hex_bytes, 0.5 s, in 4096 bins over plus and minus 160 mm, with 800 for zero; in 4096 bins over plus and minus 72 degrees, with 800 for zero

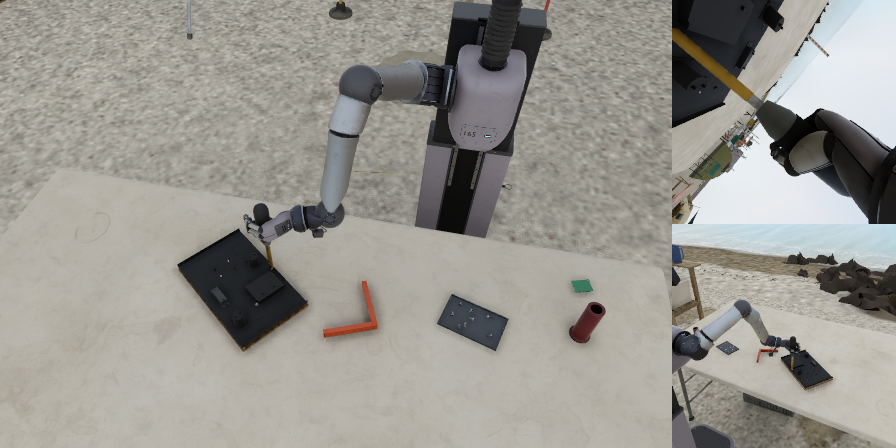R -221 948 823, -82 21 53, -54 -1 -84, 0, tips 13 34 101, 17 39 104, 4 33 102, -11 39 102. Base. Camera 1125, -1 76 65, 100 1 0

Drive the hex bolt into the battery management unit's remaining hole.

84B7F880F800800800FFF800800800800800800800800800800800800800800800
